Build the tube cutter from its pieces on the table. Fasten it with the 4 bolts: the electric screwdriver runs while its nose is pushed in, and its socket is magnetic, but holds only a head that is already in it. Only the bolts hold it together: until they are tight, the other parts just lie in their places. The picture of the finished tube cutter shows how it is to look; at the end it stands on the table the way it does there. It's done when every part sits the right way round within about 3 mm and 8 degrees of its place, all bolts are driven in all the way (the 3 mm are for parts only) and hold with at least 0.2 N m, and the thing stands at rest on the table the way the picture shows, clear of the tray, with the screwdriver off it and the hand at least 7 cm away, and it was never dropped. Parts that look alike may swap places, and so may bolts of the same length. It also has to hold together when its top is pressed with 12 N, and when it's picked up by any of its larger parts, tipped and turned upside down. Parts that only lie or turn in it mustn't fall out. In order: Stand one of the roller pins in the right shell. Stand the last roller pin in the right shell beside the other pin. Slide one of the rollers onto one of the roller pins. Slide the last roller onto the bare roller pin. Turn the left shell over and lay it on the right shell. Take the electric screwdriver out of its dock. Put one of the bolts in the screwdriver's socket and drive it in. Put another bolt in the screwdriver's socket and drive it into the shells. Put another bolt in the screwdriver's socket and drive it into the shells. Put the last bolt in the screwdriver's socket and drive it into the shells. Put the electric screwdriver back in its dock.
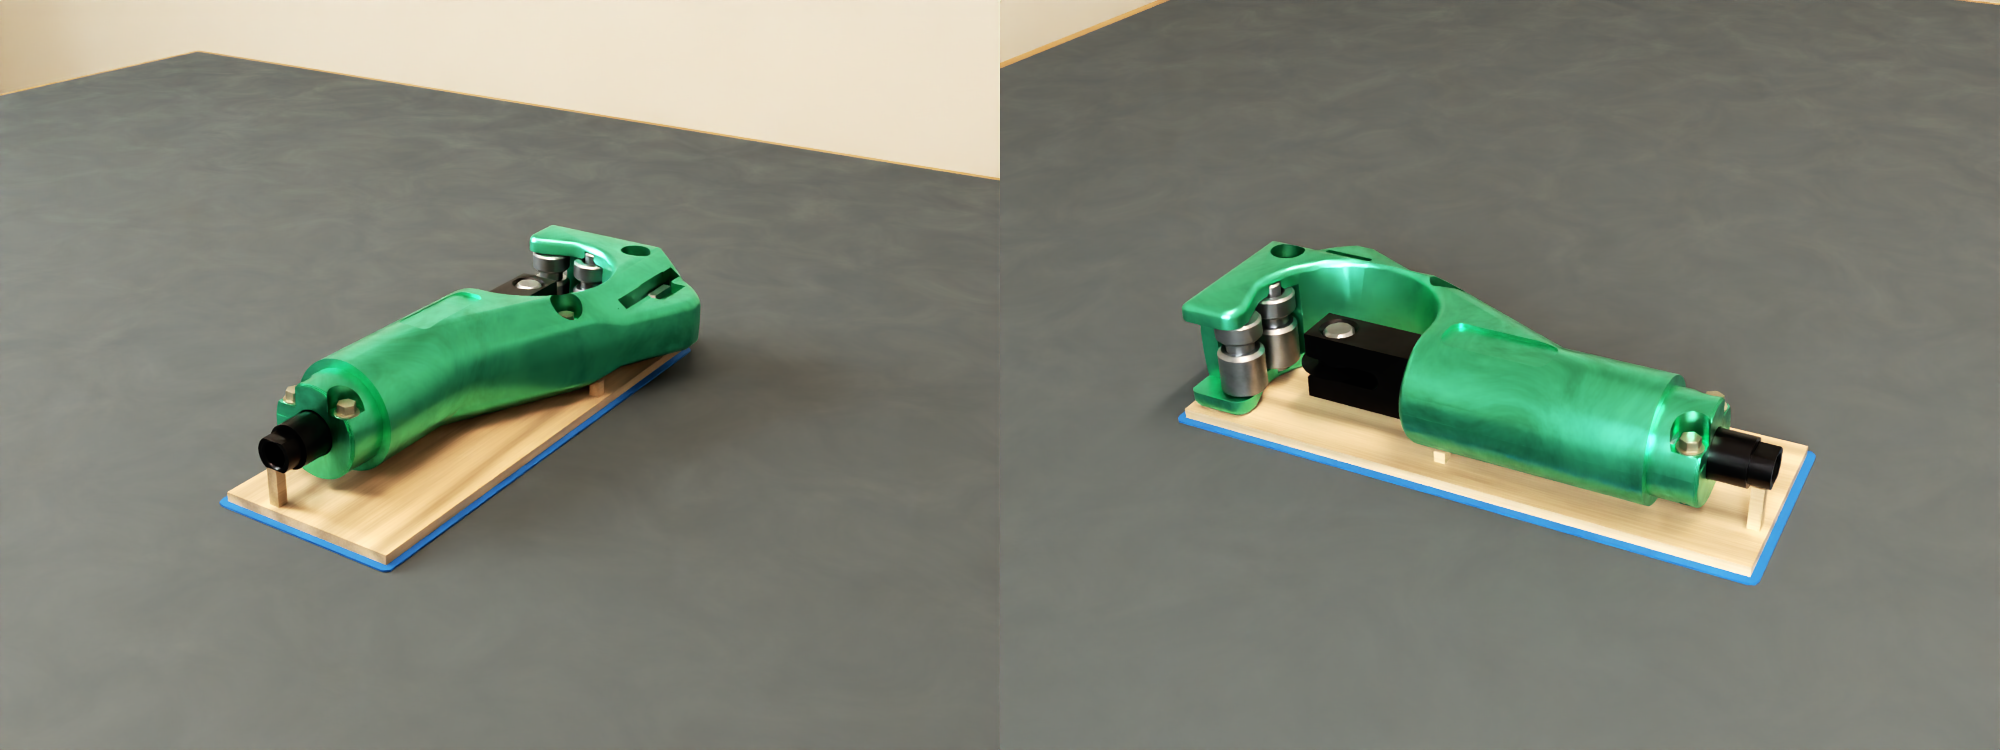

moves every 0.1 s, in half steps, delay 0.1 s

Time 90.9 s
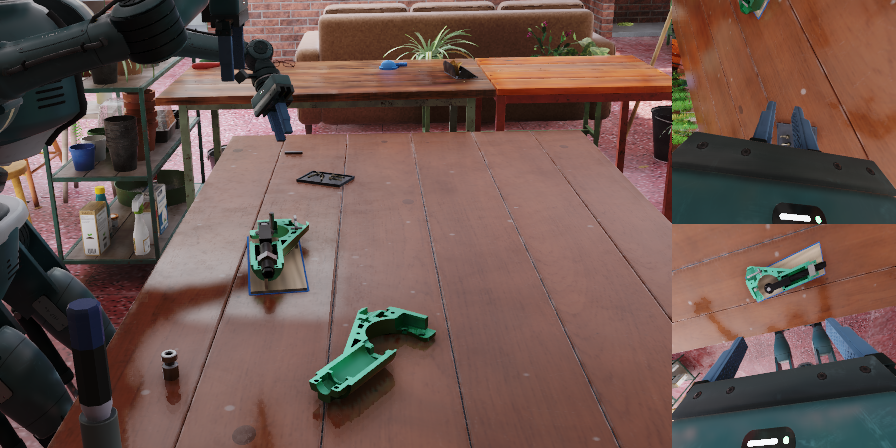C521 R453574615500600500494500400110e433545546 L468628723528574439449565556023e379572743

L501506574522508478500
L500510572524508479500
L499512573527508482500
L496514574529508483500
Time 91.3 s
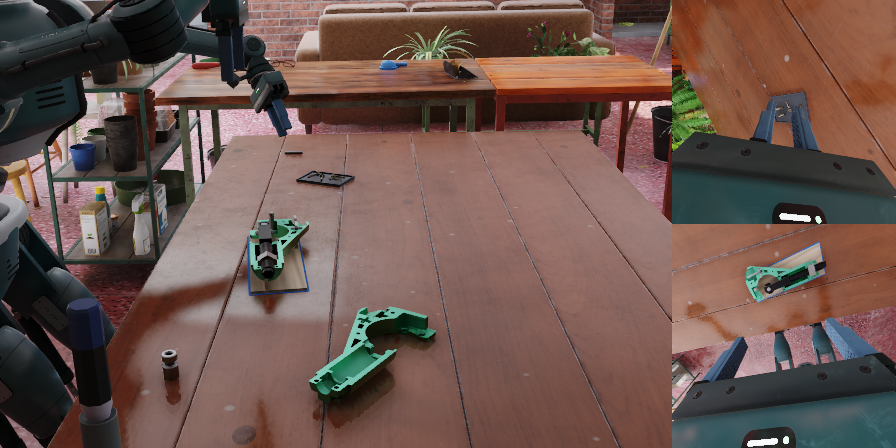C521 R453574615500600500494500400110e433545546 L468629738537578449464562569023e376570744

L497514572529510483500
L498512571529510483500
L500512572529510483500
L499516573529512483500
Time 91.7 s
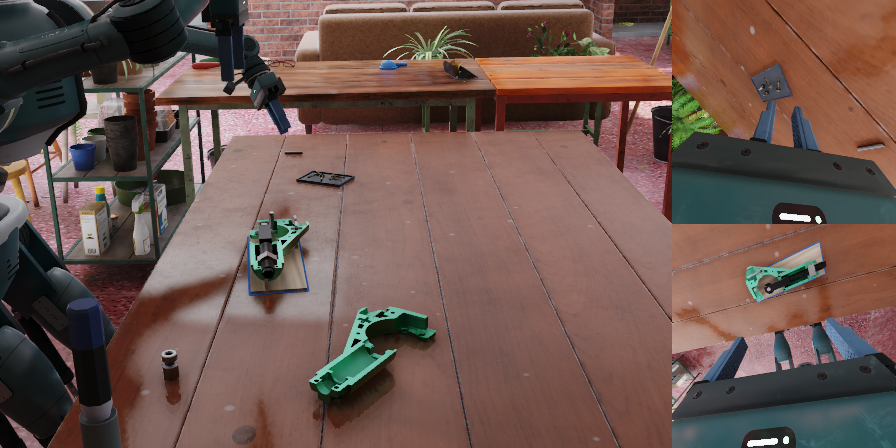C521 R453574615500600500494500400110e433545546 L467632753544582463476551583023e375569744

L496522574530512486500
L495524576531512487500
L497522577532512489500
L498520575533512492500
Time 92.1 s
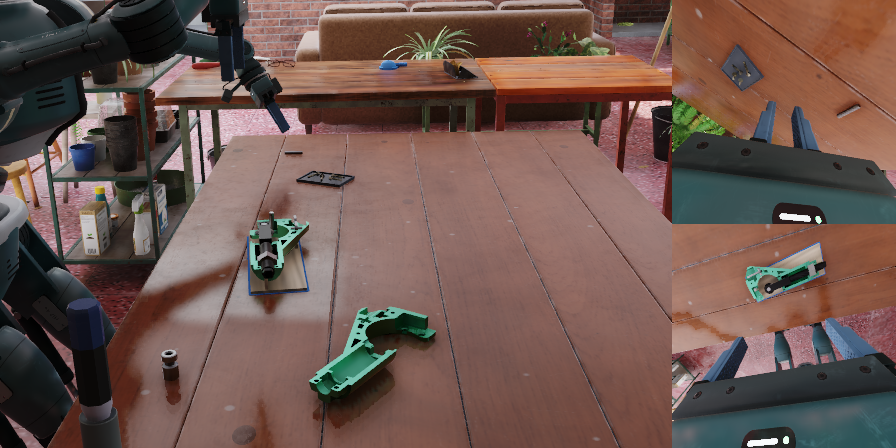C521 R453574615500600500494500400110e433545546 L467636769550583476489533594023e376570744

L498518575533512492500
L496516570531510491500e515510496
L496514561527508491500
L499510547522508493500
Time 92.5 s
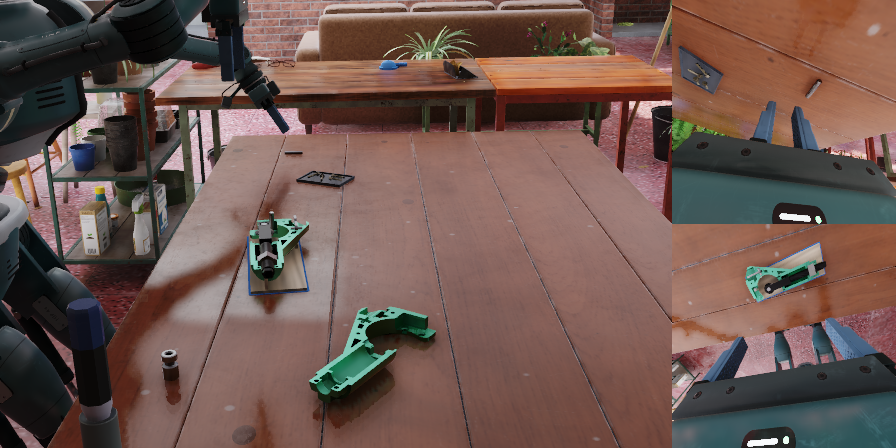C521 R453574615500600500494500400110e433545546 L466640784554584491499512599023e379574743

L500510531515506496500
L502504519
L500500509503500499500
hold
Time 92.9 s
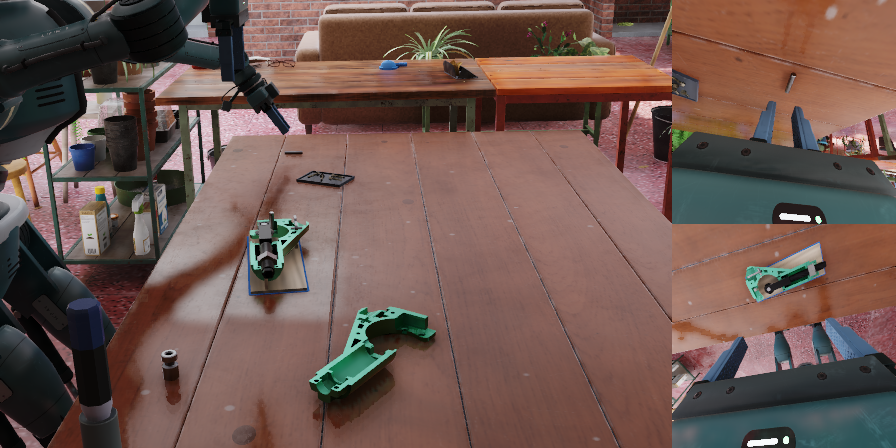C521 R453574615500600500494500400110e433544546 L466641791557582498503500600023e382576742

hold
hold
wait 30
L500504500
L503512499
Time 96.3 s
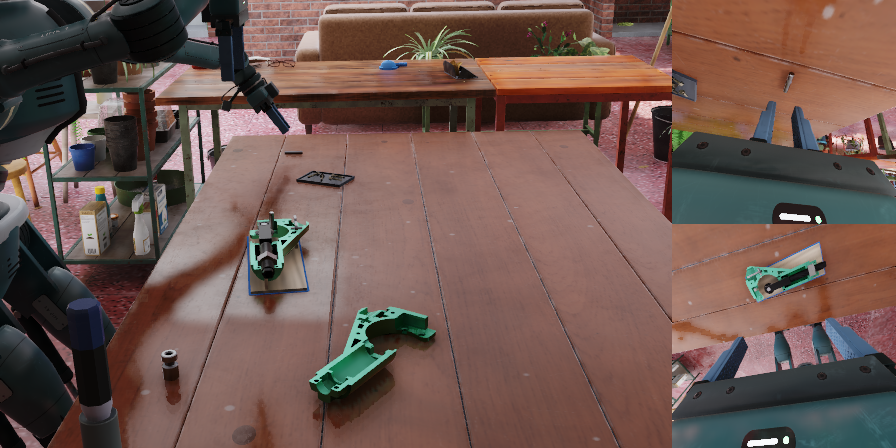C521 R453574615500600500494500400110e433544546 L466641792557582498503500600023e382576742

L503526499
L504542502
L504548502
L502544501
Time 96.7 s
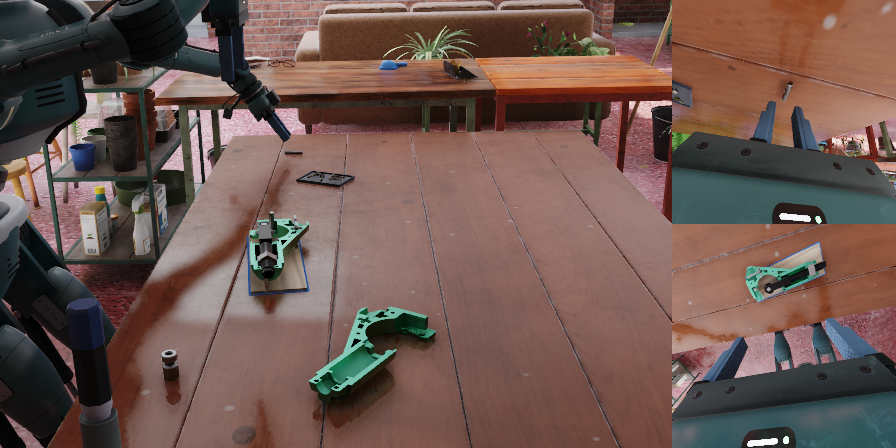C521 R453574615500600500494500400110e433544546 L466648792557582498503500600023e384580741

L501536503
L501528503502500501500e515514492
L502520501
L499512502
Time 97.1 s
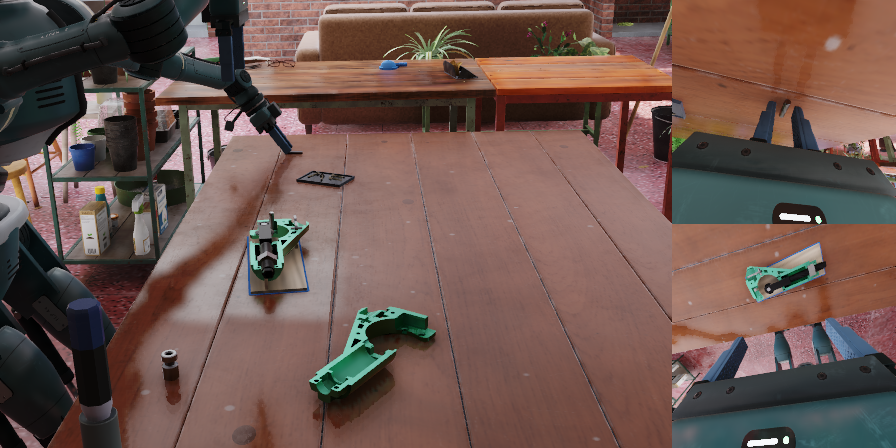C521 R453574615500600500494500400110e433545546 L467655792557582498503500600023e389585738

L499506502
hold
hold
hold
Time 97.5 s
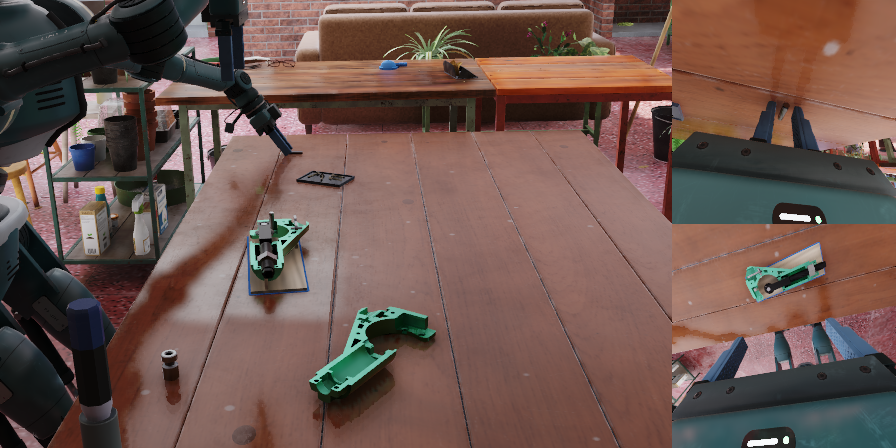C521 R453574615500600500494500400110e433545546 L467655792557582498503500600024e390586738

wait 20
L500502500500500500476
hold
hold
hold
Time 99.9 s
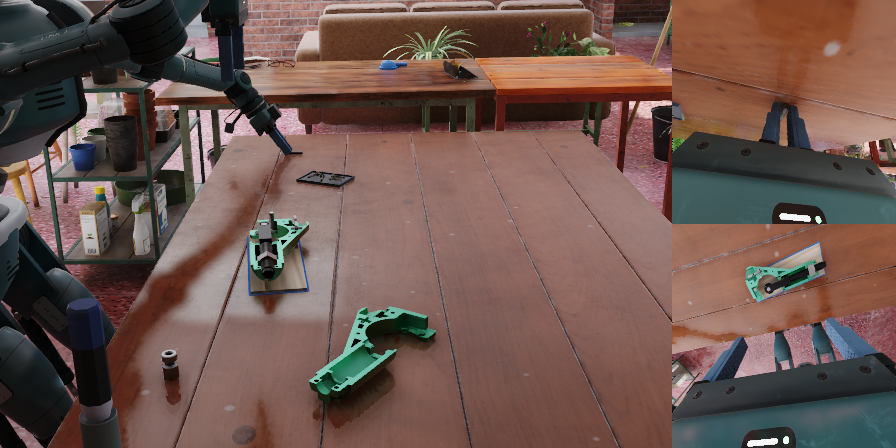C521 R453574615500600500494500400110e433545546 L467655792557582498503500600009e390586738

hold
L501496503
L502486501
L503470495497498501500
L502458487495496502500
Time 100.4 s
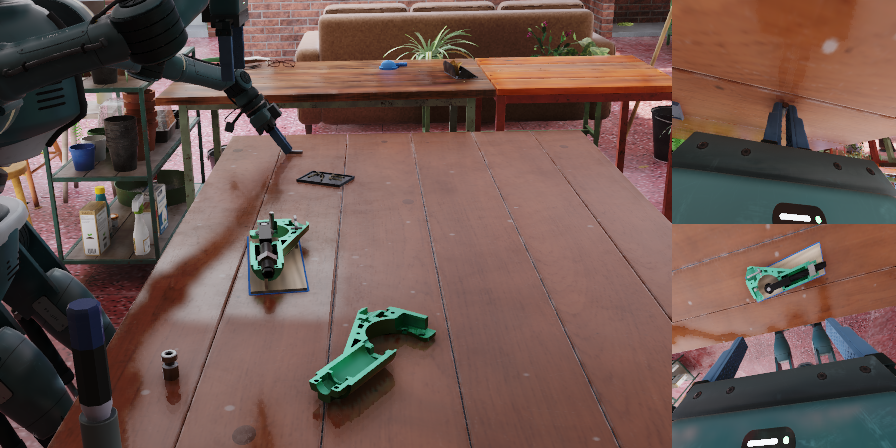C521 R453574615500600500494500400110e433545546 L467654792557582498503500600008e390585738

L505452473490494502500
L509454455483494503500
L512462437475492505500
L515474427468488506500
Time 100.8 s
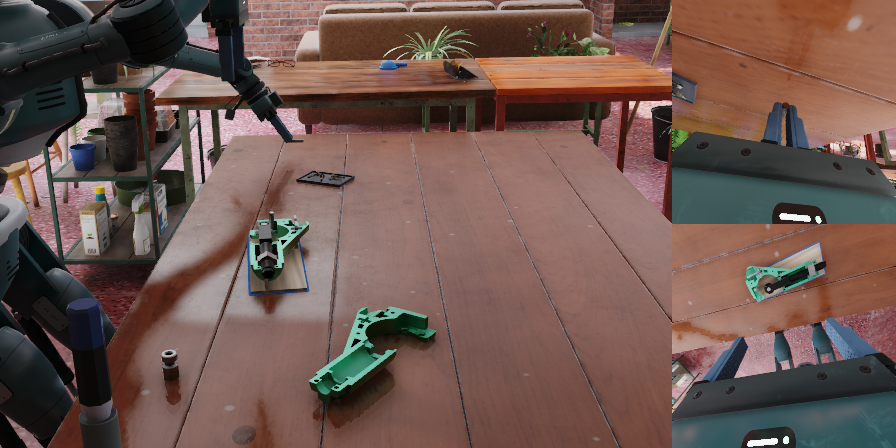C521 R453574615500600500494500400110e433545546 L468645787555583495499507600008e383578742

L519478418465486507500
L519478413463488506500
L517480410465488507500
L515484409467486508500
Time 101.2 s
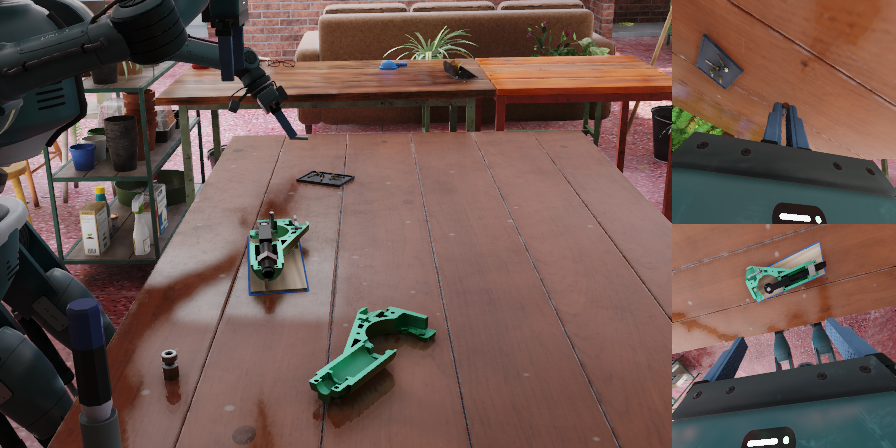C521 R453574615500600500494500400110e433545546 L471640771553583480489530595008e380574743

L513486408467486512500
L511486407468488515500
L512488410470490516500
L512490410470490516500
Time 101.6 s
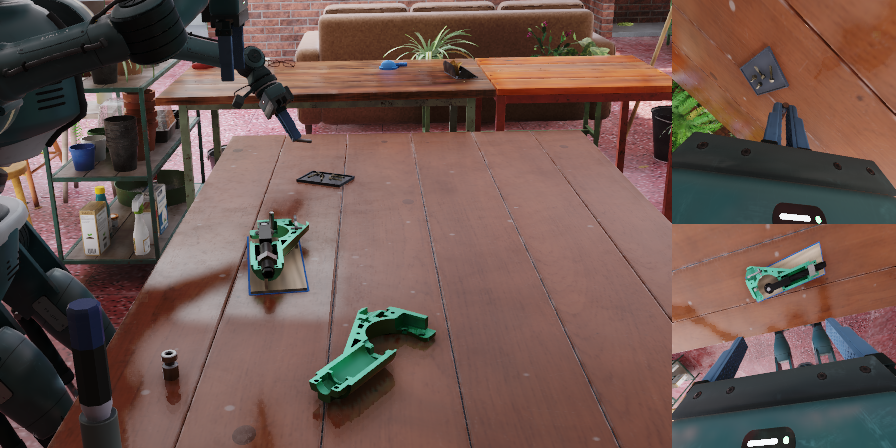C521 R453574615500600500494500400110e433545546 L474637752549581466477549584008e379573743

L511490412470492516500
L508488410471492517500
L501488409473492518500
L499488405474492520500e511498496
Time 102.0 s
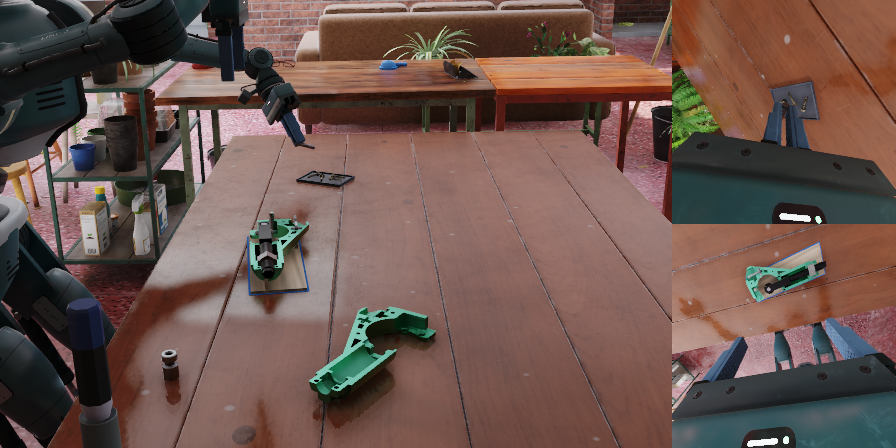C521 R453574615500600500494500400110e433545546 L476635733542577452465562570008e381574743

L496490406477492524500
L493490407478494527500
L492492409477494529500
L495490408475494528500
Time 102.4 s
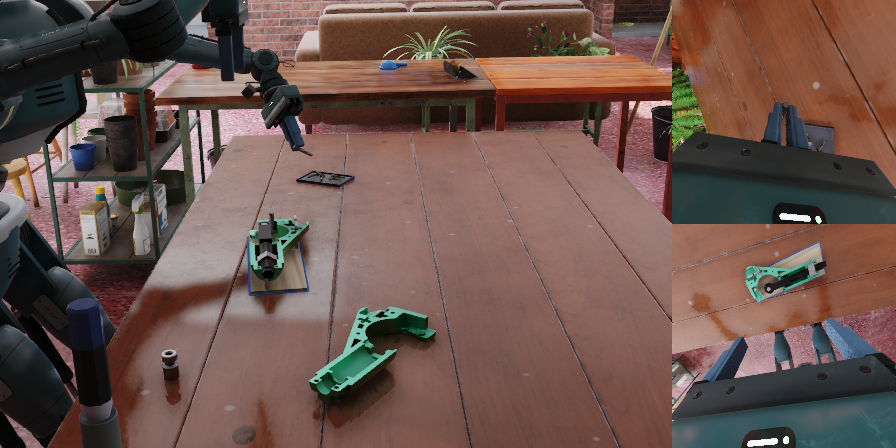C521 R453574615500600500494500400110e433544546 L475633714532574441450566556008e384575742

L493492407478494527500
L490492405481494529500
L485496405483494529500
L484498407486496531500e530510489
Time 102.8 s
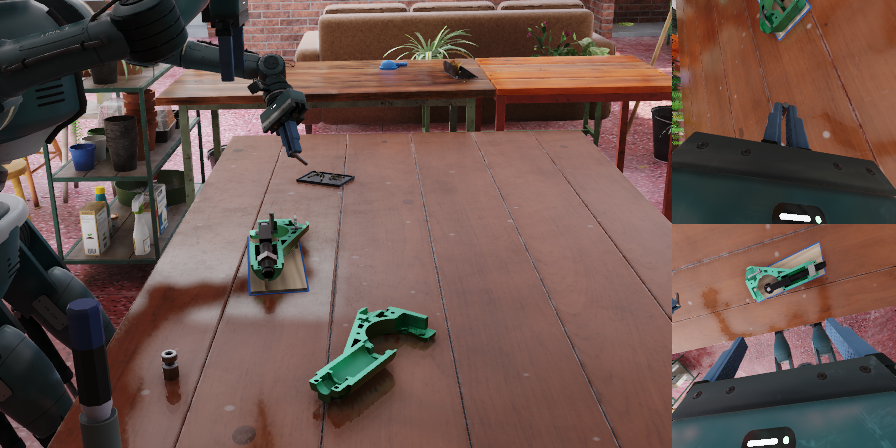C521 R453574615500600500494500400110e433544546 L474632694521569431435562543008e388578740

L482500408487496534500
L483498409487496534500
L480500411487496534500
L476500414489496535500
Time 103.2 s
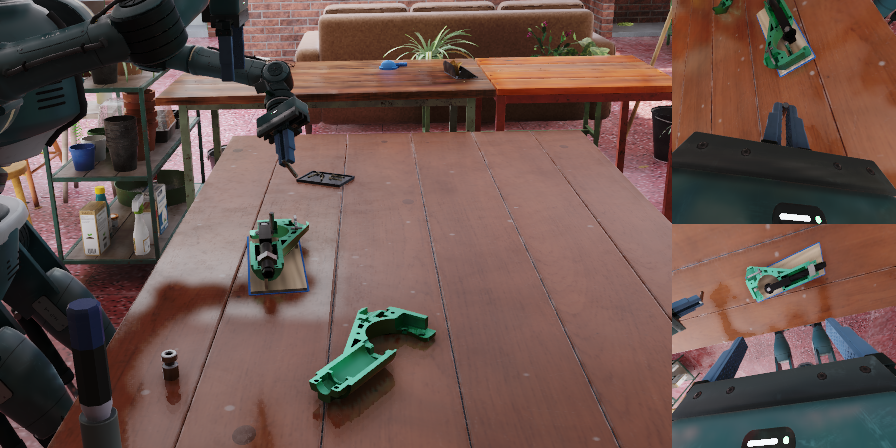C521 R453574615500600500494500400110e433545546 L470632675507566425420549536008e395581737

L472502414493496537500
L470502413497498537500
L469502415499498538500
L472500418500498536500e542510470
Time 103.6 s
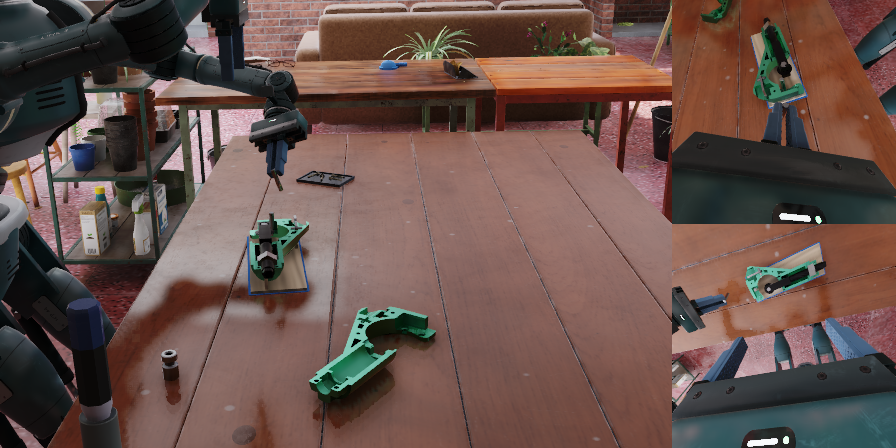C521 R453574615500600500494500400110e433545546 L465632656492562422409528531008e402585732

L474502428501498534500
L478504442502500528500
L484504461499500520500
L490500475500498513500
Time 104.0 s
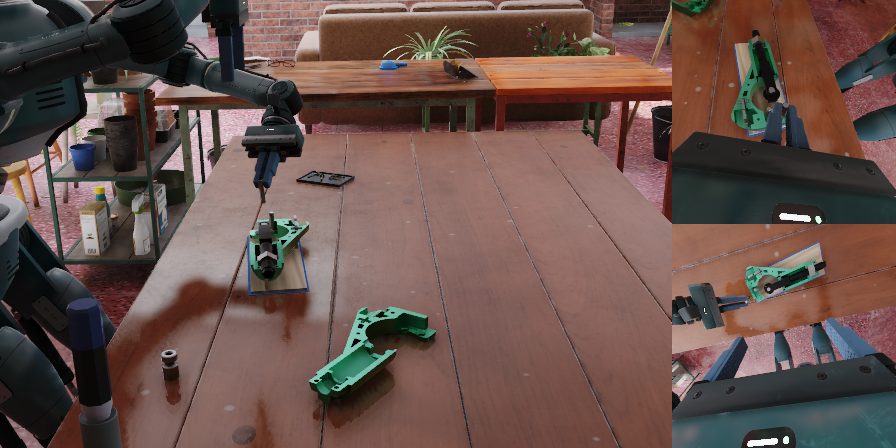C521 R453574615500600500494500400110e433545546 L459633641478559422405505531008e410588726

L495500488
hold
hold
L500500500
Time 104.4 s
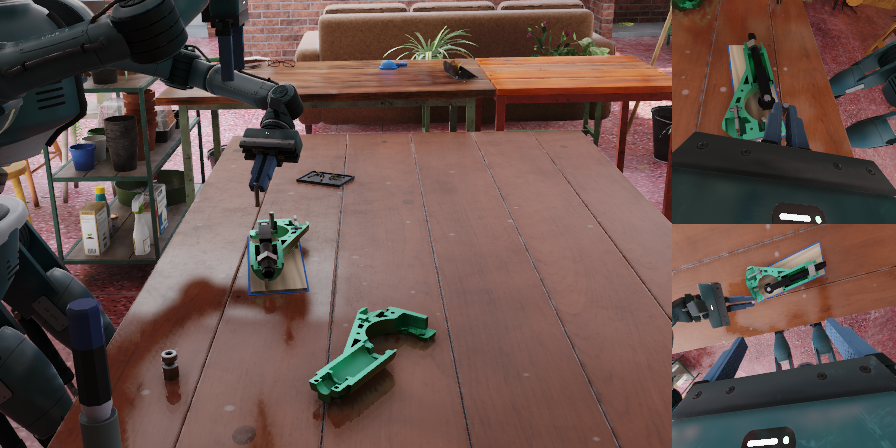C521 R453574615500600500494500400110e433545546 L458633638476557422405500530008e411588725

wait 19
L500504500
L498508499
L497520496
L496532494
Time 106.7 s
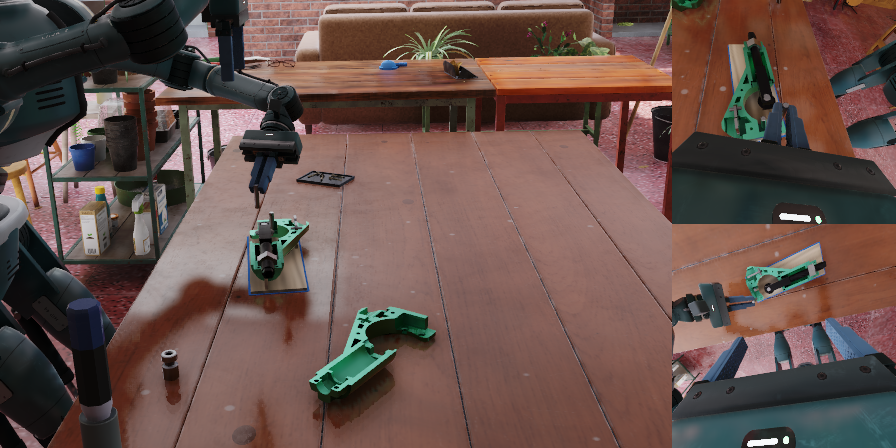C521 R453574615500600500494500400110e433545546 L457634638476557422404500530008e411589725

L496540494
L497538496
L498532499
L500522500
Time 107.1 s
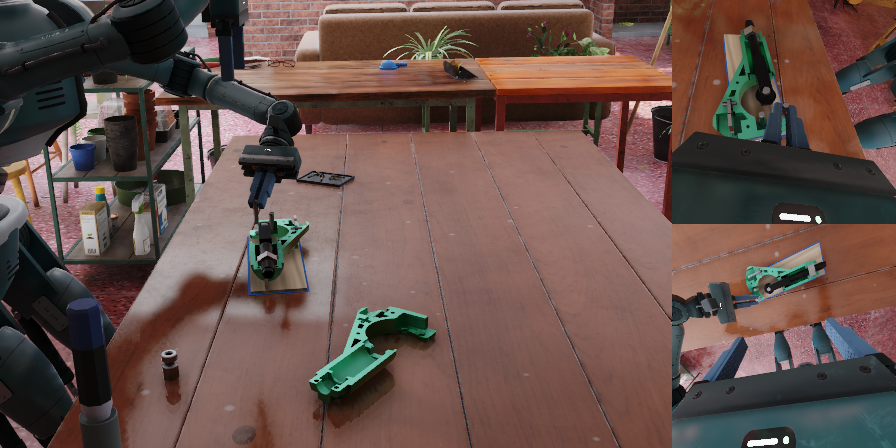C521 R453574615500600500494500400110e433545546 L457642637475557422405500530008e411592723

L502518501
L501514498
L500514500
L500512500
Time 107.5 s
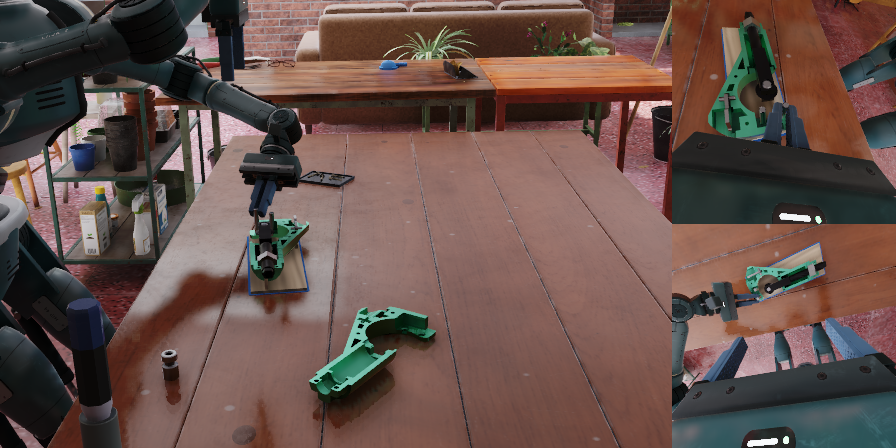C521 R453574615500600500494500400110e433545546 L457645637475557422405500530008e411594722

L500510500
L500508500
hold
hold
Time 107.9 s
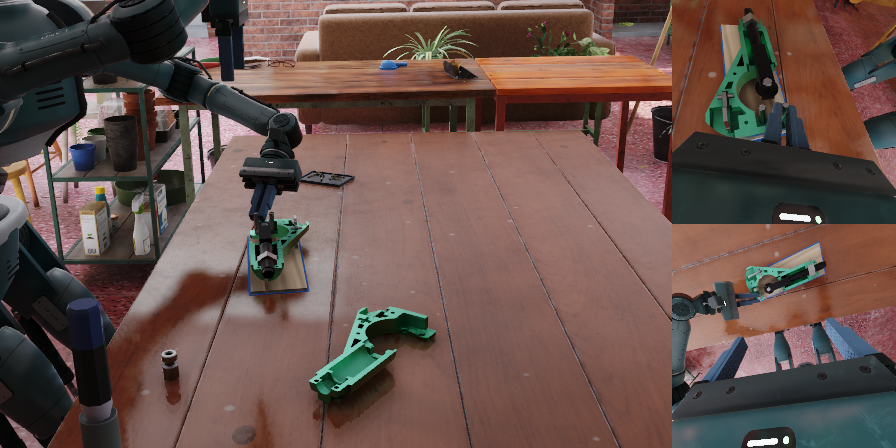C521 R453574615500600500494500400110e433545546 L457647636476557421405500530008e411595722

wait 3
L501500503500500500506
hold
L502500501502500501514
L500500500502500501503
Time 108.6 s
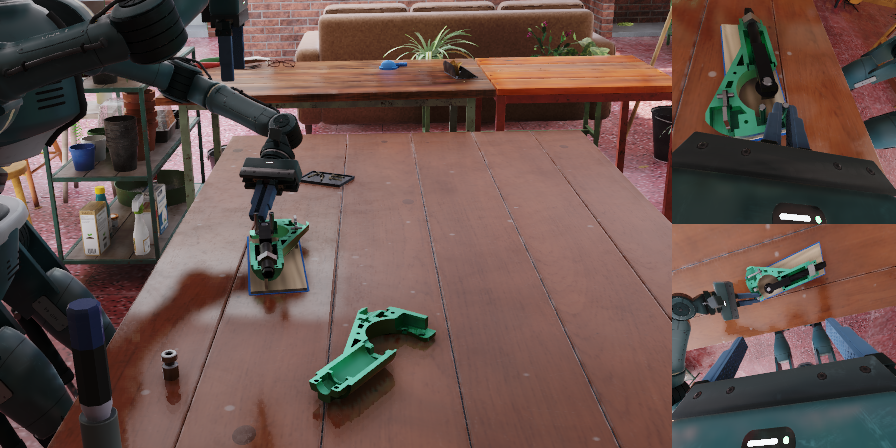C521 R453574615500600500494500400110e433545546 L457647637476557421404500530008e411595722

hold
L498500499500500500493
hold
hold
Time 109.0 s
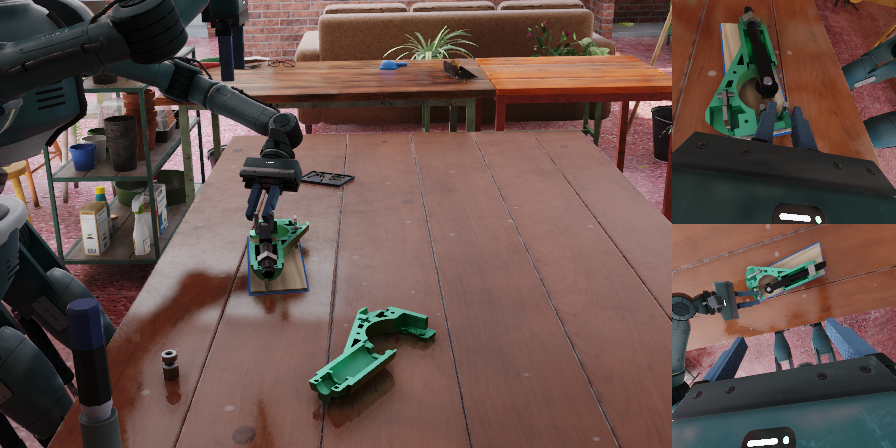C521 R453574615500600500494500400110e433545546 L457647637475557422404499530022e411595722

hold
hold
L499498502
L501496507
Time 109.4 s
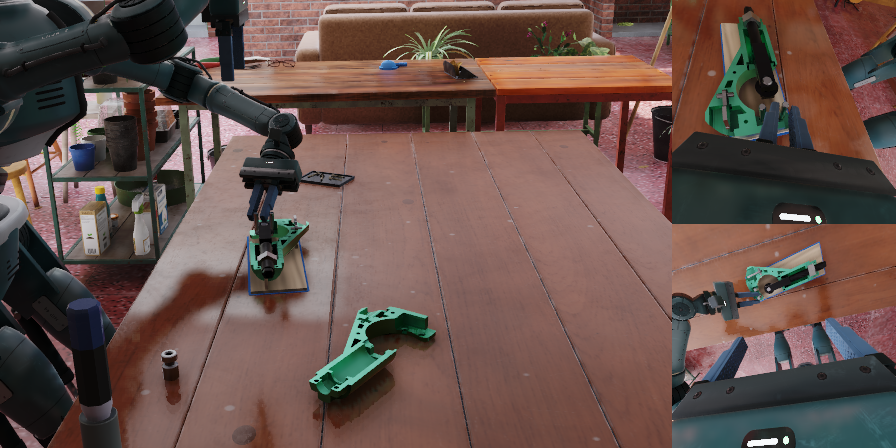C521 R453574615500600500494500400110e433545546 L457647637475557422404499530015e411595722

L504492513
L508482524
L512470533
L514458543
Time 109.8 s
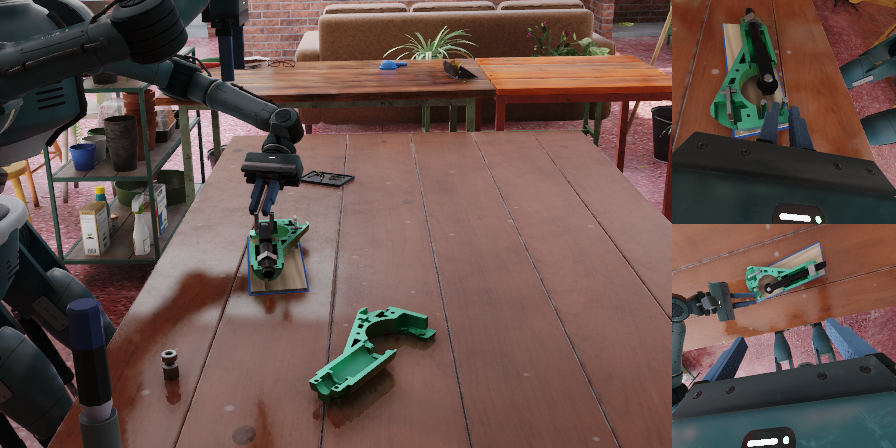C521 R453574615500600500494500400110e433545546 L458644640475557422404499529015e411594723

L514452547e493468519
L512456542
L510464530
L505480516
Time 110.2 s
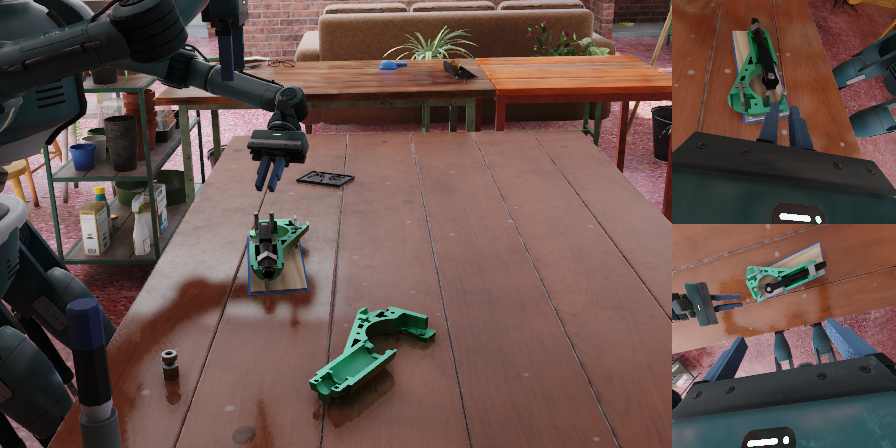C521 R453574615500600500494500400110e433545546 L460635649476557422404499529015e409588726

hold
hold
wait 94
R498504495500502500500 L499498506
R496510485500506500495e497498480 L497496514
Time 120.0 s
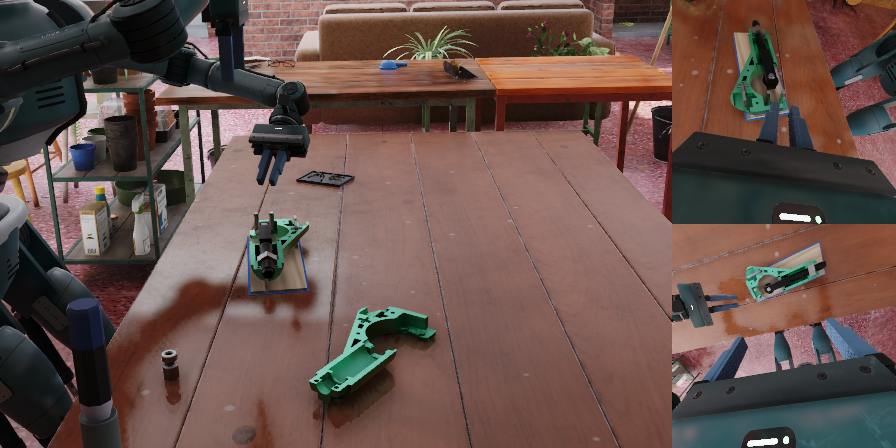C521 R453574615500600500494500400110e433545546 L461634650475557422404499530015e409587727

R495518470500512500500e490488461 L493490528
R493524456500518500491e483478444 L489484539
R490534441500524500500e476472427 L485476555
R487544428500530500494e474484419 L480472571
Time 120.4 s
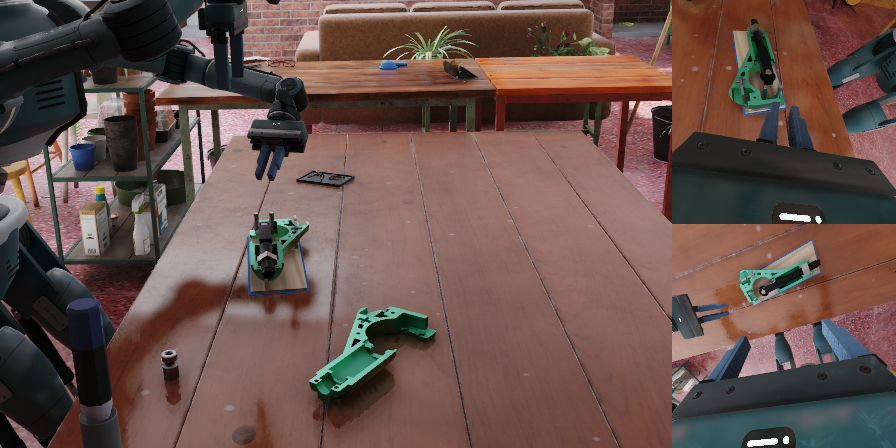C521 R452577609500600499486500401099e431543539 L460632656476557422404499529015e406586730

R486552421500534500500 L476468578
R487556419502536501493 L473466580
R489556416499538502500 L473462580
R489556411499538502494 L472460582
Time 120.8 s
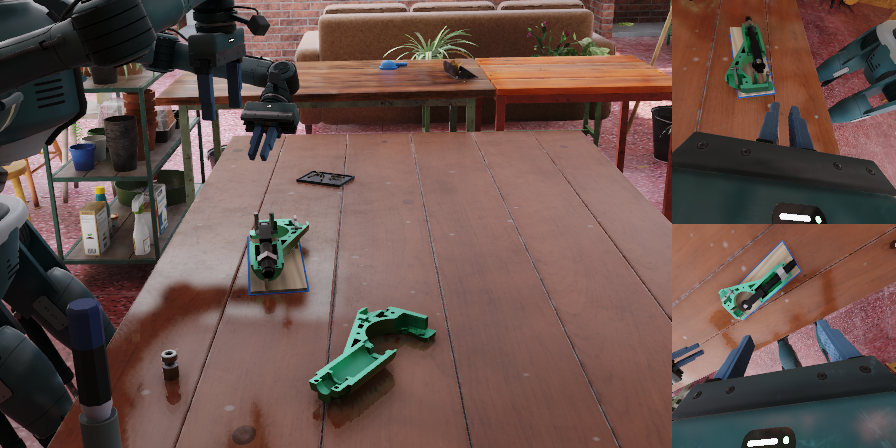C521 R450588593500600500463500407085e426543521 L455625671476557422404500529015e397580736

R487554410500538500500 L474460579
R487550410500538500494e448524422 L475466575
R486550408500536500500 L476472564
R486552408500536500493 L478476556
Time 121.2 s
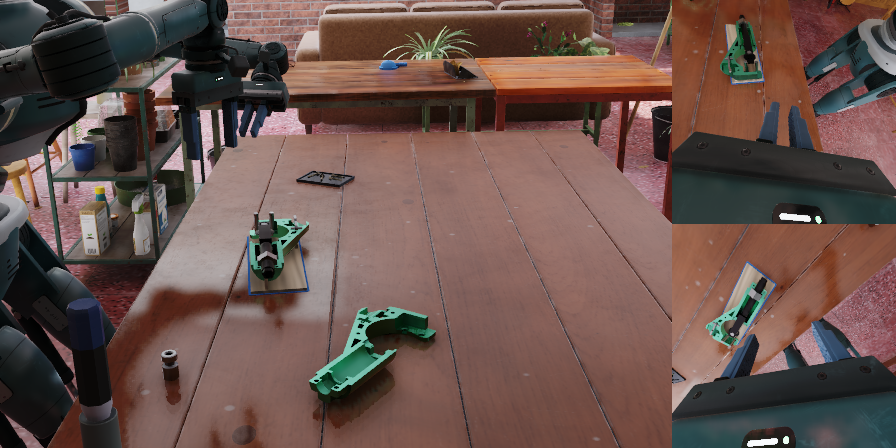C521 R448599575500600500439500421073e417550505 L449617688476557422404500529015e389575741

R485552410499536502500 L485480542
R485552414499538502494 L493486528
R485550414498538499500 L497494514
R487552410498536499493 L499498506
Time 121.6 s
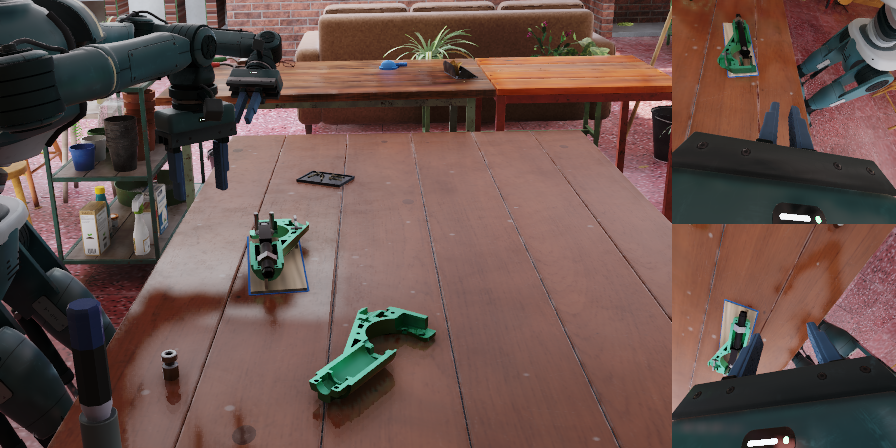C521 R445610555500600500420500440060e404556491 L446613697475557422404499529015e385572742

R486554408500536500500
R483556409500538500494e427518463
R484556411500538500500 Le503496499
R488556413500536500494
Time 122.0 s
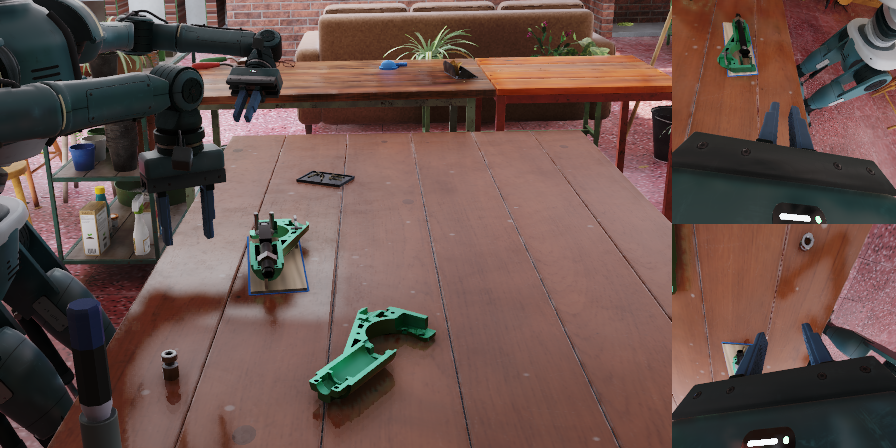C521 R442621536500600500407500464047e388562482 L446613698475557422404499529015e384571742

R487554415499536502500
R486544417498536499496 L500498500498500499500
R485540427498532499500
R486538439500526500500 L500500500
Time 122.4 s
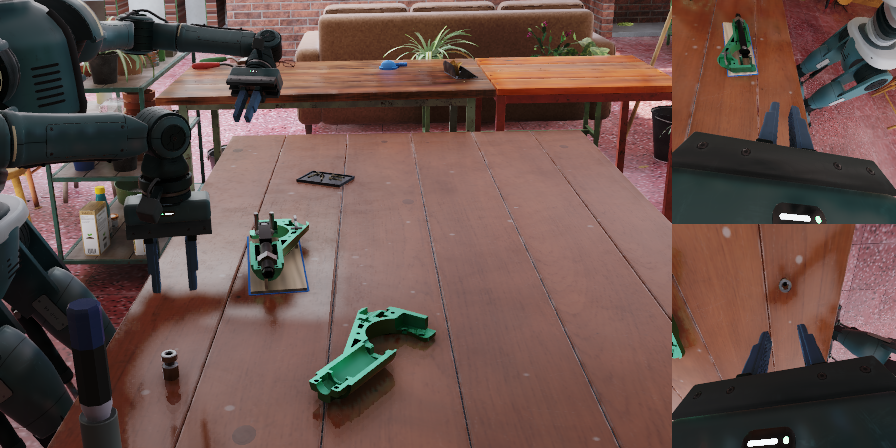C521 R439632518500600500401500489037e375565477 L446613698475557421404500530015e384572742

R489530456500518500500
R495518470500512500500
R499508484
R501502494500502500503
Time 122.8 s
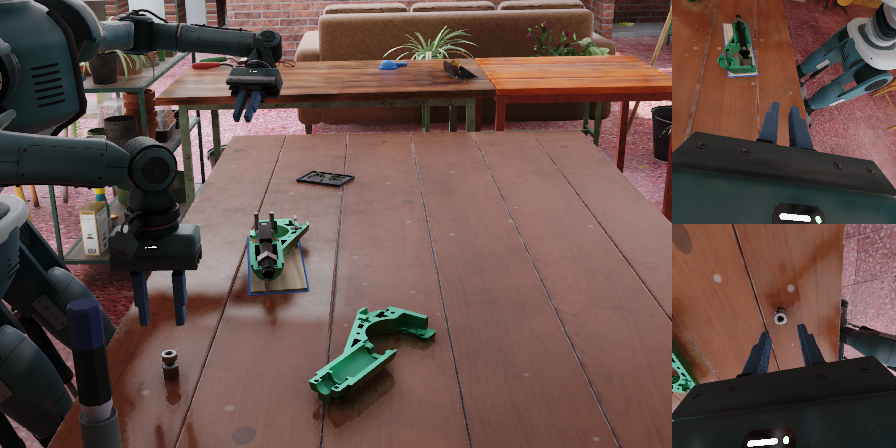C521 R437638508500600500400500504037e369566476 L446613698476557421404500530015e384572742

hold
hold
R500500500498500499496
hold
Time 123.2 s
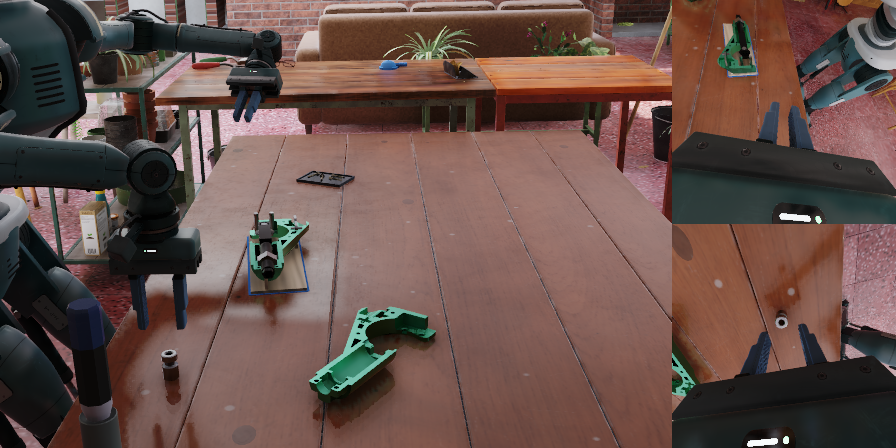C521 R437639507500600500400500505040e369566476 L446613698476557421404500530015e384572742

hold
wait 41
R500504500
R502512501
R505526503
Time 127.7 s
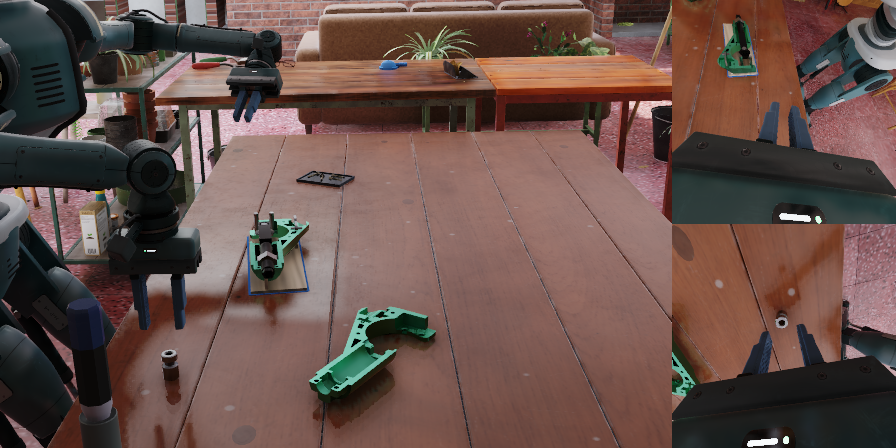C521 R437639507500600499400500505036e369566476 L446613698476557421404500530015e384572742

R508540502502500501500
R507546499
R503542499
R501532498
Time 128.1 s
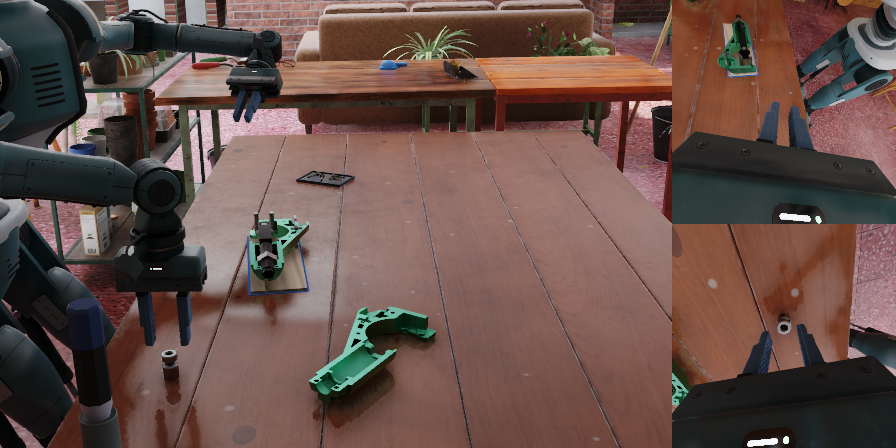C521 R438646507499600500400499505036e372568477 L446613698475557421404500530015e384572742

R500524500
R500516500
R499508497
R499504497
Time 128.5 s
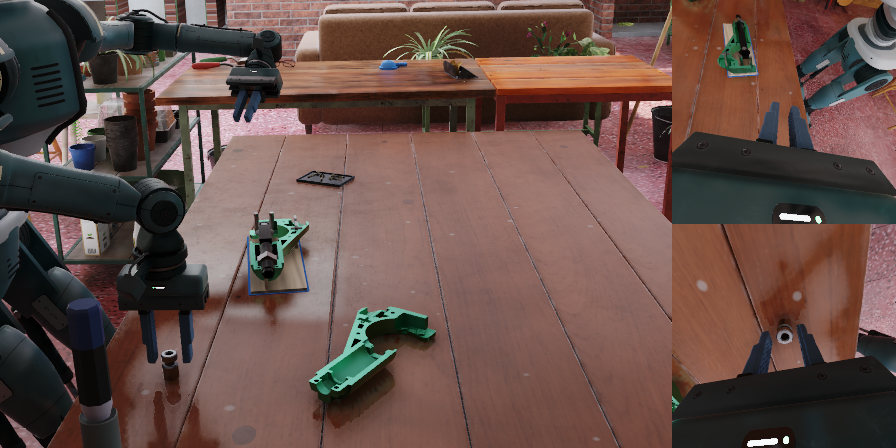C521 R438652507499600500400499505036e374569477 L446613698475557421404500530015e384572742

R500502500
hold
hold
hold
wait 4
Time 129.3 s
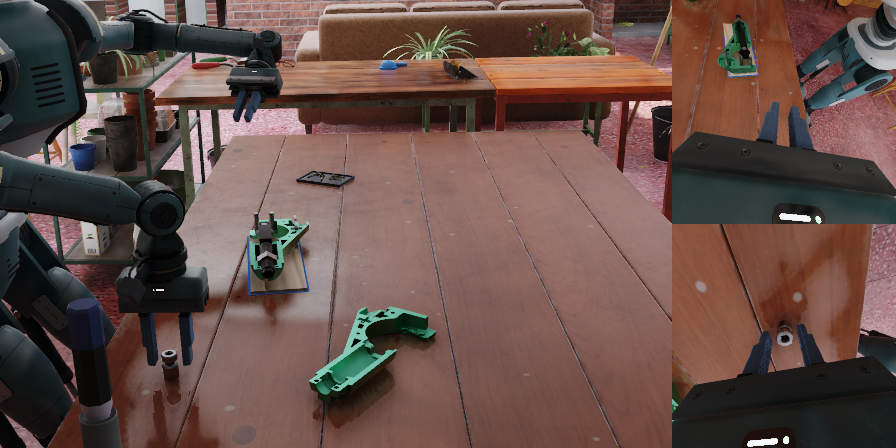C521 R438652507500600500400500505036e374569477 L446613698475557421404500530015e384572742

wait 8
R500500500500498500464
hold
hold
hold
hold
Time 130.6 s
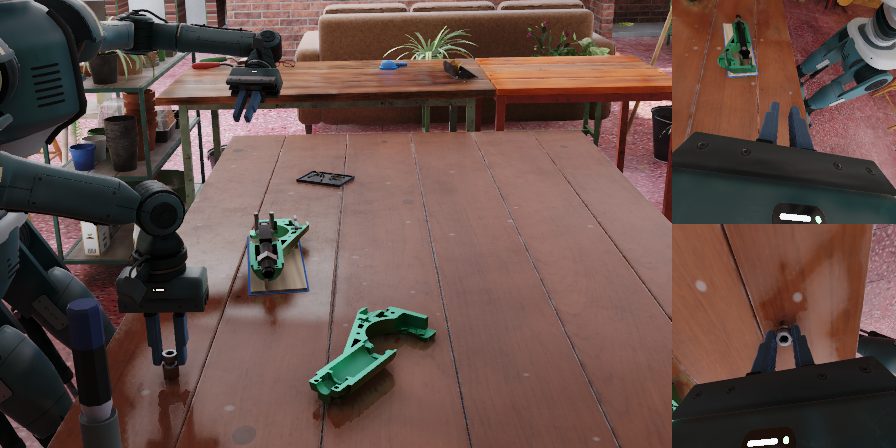C521 R438652507500600500400500504021e374569477 L446613698476557421404500530015e384572742

hold
R500494500
R500486500
R502472505500502500500
R504460515501504503500
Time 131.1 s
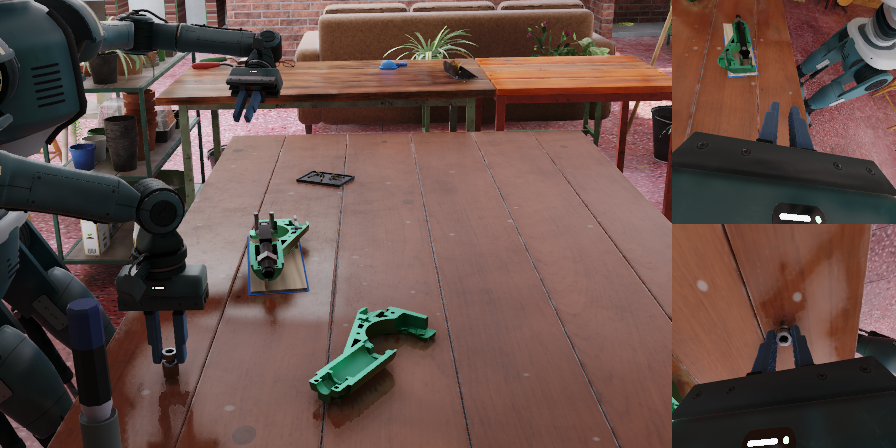C521 R438651507500600500400500504021e373569477 L446613698475557421404500530015e384572742

R505454534503508504500
R509456554505514503500e524488505
R512464573507520504500
R515474590510526507500
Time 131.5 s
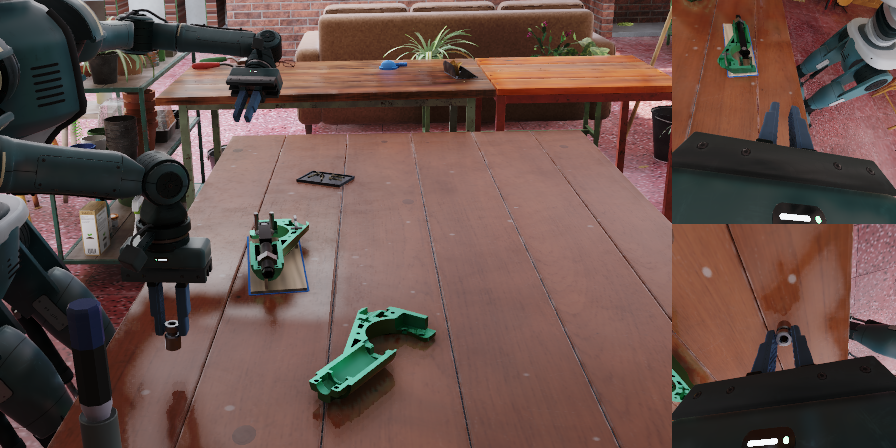C521 R439642513498600502401498510021e375567478 L446613698475557421404500530015e384571742

R514486601510528507500e564498519
R516490607508530506500
R516492609506532505500
R517492612505532507500
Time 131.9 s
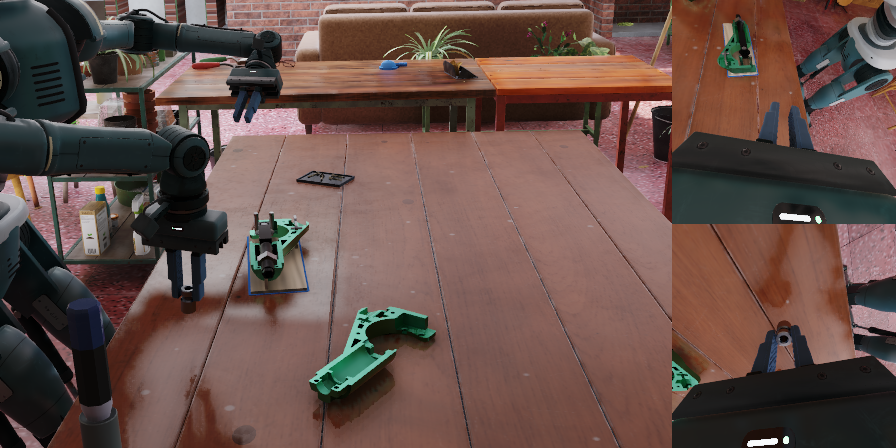C521 R442639533495599509405492529021e388566481 L446613698475557421404500530015e384572742

R517492612504532509500e582498546
R518492610503534508500
R520492607499534506500
R520492607497532505500
